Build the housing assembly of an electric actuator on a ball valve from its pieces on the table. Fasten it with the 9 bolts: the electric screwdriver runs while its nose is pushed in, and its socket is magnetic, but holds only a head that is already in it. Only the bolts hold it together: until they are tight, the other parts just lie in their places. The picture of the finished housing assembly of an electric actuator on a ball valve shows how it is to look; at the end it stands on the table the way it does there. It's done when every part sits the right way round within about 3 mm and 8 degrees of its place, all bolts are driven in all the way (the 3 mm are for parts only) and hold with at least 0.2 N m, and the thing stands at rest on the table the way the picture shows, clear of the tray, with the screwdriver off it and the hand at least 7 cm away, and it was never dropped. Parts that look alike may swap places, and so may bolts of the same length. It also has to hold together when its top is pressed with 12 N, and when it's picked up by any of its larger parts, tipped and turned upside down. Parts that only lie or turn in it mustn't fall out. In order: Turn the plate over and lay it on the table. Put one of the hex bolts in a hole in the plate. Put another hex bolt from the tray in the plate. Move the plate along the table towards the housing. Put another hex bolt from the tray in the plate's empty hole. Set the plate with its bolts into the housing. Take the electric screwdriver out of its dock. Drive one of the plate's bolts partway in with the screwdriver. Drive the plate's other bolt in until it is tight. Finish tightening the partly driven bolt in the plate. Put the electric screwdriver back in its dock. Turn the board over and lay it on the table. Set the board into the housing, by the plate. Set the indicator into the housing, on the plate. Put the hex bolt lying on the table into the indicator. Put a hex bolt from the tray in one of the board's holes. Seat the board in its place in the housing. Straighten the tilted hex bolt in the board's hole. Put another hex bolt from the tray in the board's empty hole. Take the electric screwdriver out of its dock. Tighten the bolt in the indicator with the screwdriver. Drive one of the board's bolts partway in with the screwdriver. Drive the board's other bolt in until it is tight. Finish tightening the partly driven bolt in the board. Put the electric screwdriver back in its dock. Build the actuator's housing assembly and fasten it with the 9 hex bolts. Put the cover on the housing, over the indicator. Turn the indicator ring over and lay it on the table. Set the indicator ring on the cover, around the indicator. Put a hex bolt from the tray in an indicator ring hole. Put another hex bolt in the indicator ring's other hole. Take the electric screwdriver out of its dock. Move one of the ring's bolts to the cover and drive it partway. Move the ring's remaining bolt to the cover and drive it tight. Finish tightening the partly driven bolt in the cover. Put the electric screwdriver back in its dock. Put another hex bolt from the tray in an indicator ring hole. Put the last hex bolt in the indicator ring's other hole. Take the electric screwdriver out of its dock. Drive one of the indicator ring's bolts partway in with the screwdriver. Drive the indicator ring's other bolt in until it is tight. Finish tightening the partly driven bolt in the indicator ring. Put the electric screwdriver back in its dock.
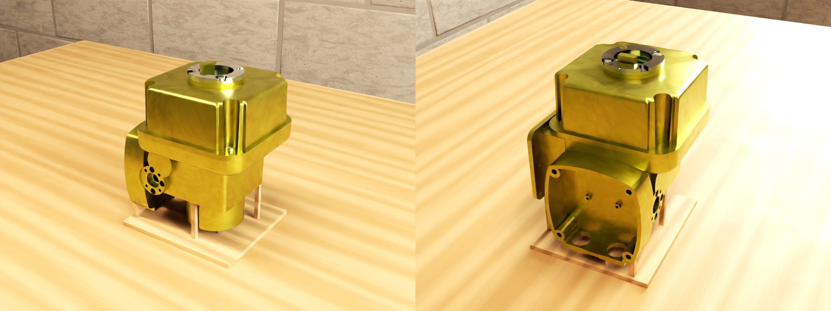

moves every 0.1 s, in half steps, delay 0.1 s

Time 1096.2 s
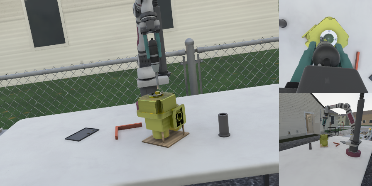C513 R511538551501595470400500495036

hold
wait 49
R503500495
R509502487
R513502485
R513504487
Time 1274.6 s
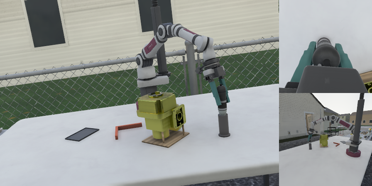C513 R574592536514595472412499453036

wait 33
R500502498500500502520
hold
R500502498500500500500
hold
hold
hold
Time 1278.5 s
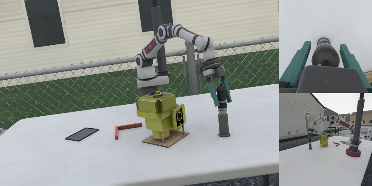C513 R574592536514595472412499453056

R500500502
R497498505
R496494507
R494486510
R492480516
R487468524
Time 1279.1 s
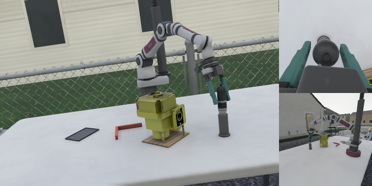C513 R573590539514595472412499453056

R486458528
R484454528
R484456527
R489466521
R493476514
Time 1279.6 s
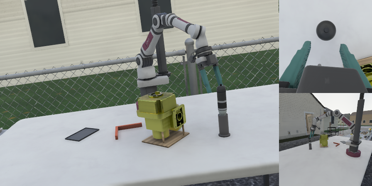C513 R569579545514595472412499453056

R498488507
hold
R500500500
hold
hold
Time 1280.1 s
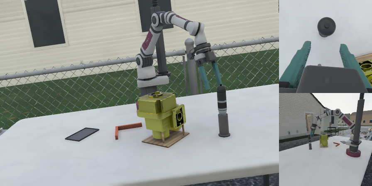C513 R569577546514595472412499453056

hold
hold
hold
hold
hold
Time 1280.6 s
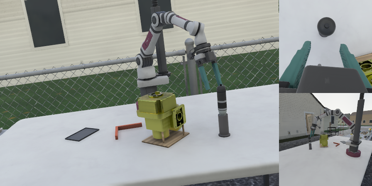C513 R569577546514595472412499453056

done
